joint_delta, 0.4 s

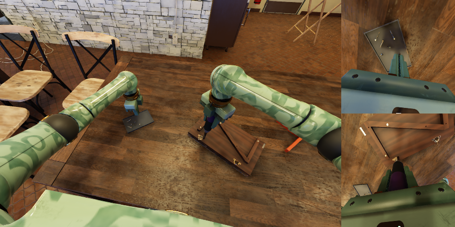R joints 67 23 -71 95 106 -121 -28, 465 -91 931, 0 0 -100, -71 -71 0, 33. L joints 51 24 -46 62 79 -105 -28, 549 262 809, 0 0 -100, 99 11 0, 2. Torso joints 366. Base. Camera 129 12 1395, 60 10 -79, 16 -99 0

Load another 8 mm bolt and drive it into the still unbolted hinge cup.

R498510503517498505502490 L500500500501500499501499 B500500500
